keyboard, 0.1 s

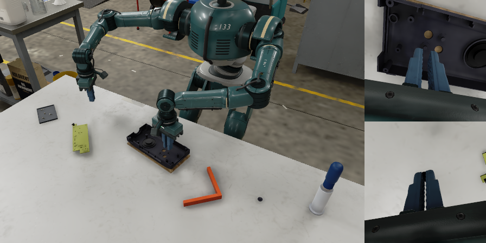R -407 786 1106, 0 100 0, -3 0 -100, 5. L -55 801 817, 0 100 -1, -77 0 64, 10. Base. Camera 854, 0 64 77, 100 0 0

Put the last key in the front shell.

R> d18 r2 s14 q3 x5 L> d7 r9 s5 q1
